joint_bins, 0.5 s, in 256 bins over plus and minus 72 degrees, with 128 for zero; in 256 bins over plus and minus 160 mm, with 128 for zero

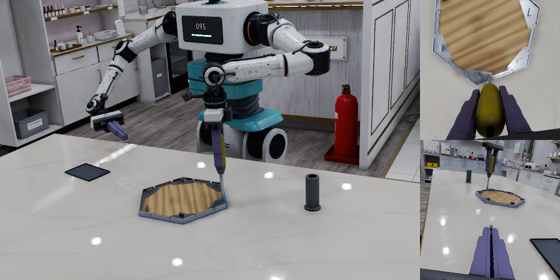R joints 20 69 -62 80 -14 65 -130, 365 -250 79, 17 96 -23, 98 -17 0, 2. L joints 69 64 -75 104 80 -89 164, 439 337 141, 0 1 -100, -83 -56 0, 34. Torso joints 399. Base. Camera 1464 1359 721, -66 -68 -34, -70 71 -7

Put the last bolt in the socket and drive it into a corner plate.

128 128 128 128 128 128 128 0 128 128 128 128 128 128 124 48 128 128 128 128
